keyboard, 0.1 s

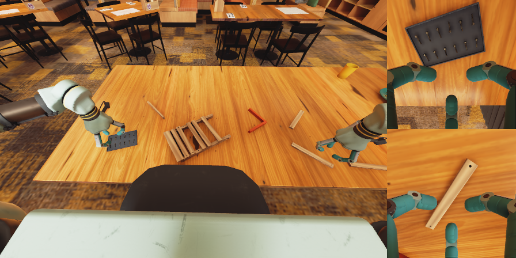R 596 525 256, 0 100 0, -65 0 -76, 42, tips 0 -31 134, 24 14 132, -24 14 132. L -368 498 314, 0 100 0, 88 0 47, 45, tips 0 31 133, 26 -15 132, -27 -15 133. Base. Camera 592, 0 81 59, 100 0 0

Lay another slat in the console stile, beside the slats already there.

R> z4 thumb 0 0 -1
